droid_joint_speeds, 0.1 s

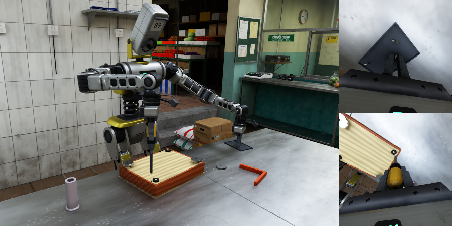R joints 91 49 -85 74 -91 95 -20, 528 -329 250, 0 0 -100, 71 -70 -1, 31. L joints 38 44 -39 68 -125 85 28, 485 387 18, 0 0 -100, 31 -95 0, 12. Torso joints 435. Base. Camera 1261 -963 587, -69 68 -25, 70 71 2

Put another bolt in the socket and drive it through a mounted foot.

[0.00, -0.02, 0.00, -0.02, 0.00, 0.00, 0.00, 1.00, 0.01, -0.02, -0.01, -0.06, 0.00, -0.02, -0.03, 0.90, -0.001, 0.000, 0.000, 0.00]
